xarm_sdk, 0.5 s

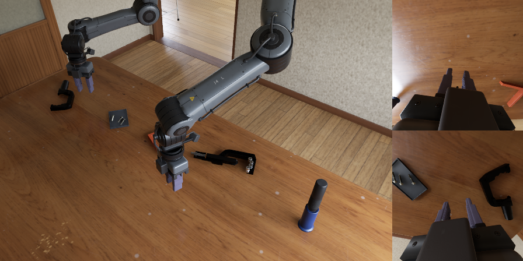R 353 -410 856, 0 0 -100, 48 -87 0, 40. L 511 246 879, 0 0 -100, -29 -96 0, 27. Base. Camera 969 710 1664, -58 -48 -66, -63 77 0
right.set_servo_cartesian([352.7, -410.2, 856.2, 180.0, -0.2, 29.0])
right.set_gripper_position(360)
left.set_servo_cartesian([511.0, 245.7, 878.7, 179.7, 0.1, -16.7])
left.set_gripper_position(241)
base.move(0.0, 0.0, 0.0)

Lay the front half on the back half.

right.set_servo_cartesian([367.1, -516.1, 853.9, 179.9, 0.2, 44.6])
left.set_servo_cartesian([511.3, 245.4, 879.0, 179.7, 0.1, -16.7])
base.move(0.0, 0.2, 0.0)
